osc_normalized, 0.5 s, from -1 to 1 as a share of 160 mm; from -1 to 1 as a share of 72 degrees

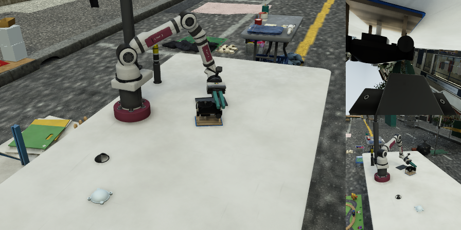R 409 60 846, 47 -84 -28, 86 50 -7, 11. Camera 815 -1242 1535, -39 79 -47, 91 42 -4

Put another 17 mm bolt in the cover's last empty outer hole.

[-0.106, 0.106, 0.156, 0.056, 0.069, -0.031, 0.72]
